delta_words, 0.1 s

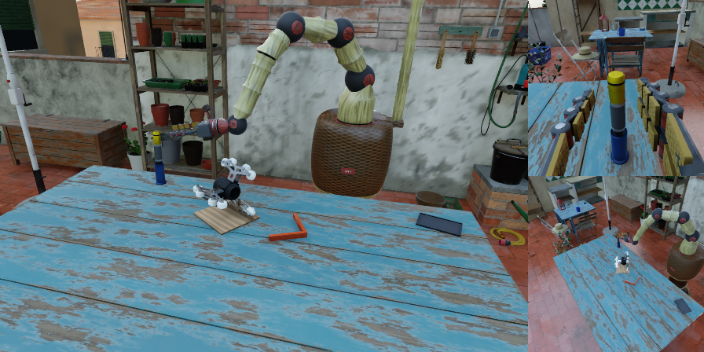R -364 421 1375, -95 20 22, 22 0 97, 56. Base. Camera 664, 1 41 91, 100 -2 0

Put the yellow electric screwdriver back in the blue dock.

R left 2 up 44 tipaway 0 B500500500
